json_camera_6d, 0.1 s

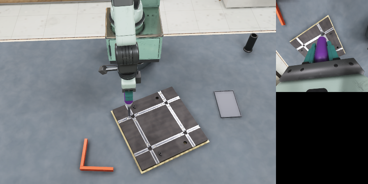R -36 5 1058, 0 58 81, -9 -81 58, 34. Camera 1071, 0 -58 -81
{"arm": {"position": [-0.036, 0.005, 1.058], "rotation": [-0.996, 0.072, -0.054, -0.090, -0.809, 0.580], "gripper": 0.034}}

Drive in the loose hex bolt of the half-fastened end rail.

{"arm": {"position": [-0.036, 0.005, 1.058], "rotation": [-0.996, 0.071, -0.055, -0.090, -0.809, 0.581], "gripper": 0.025}}
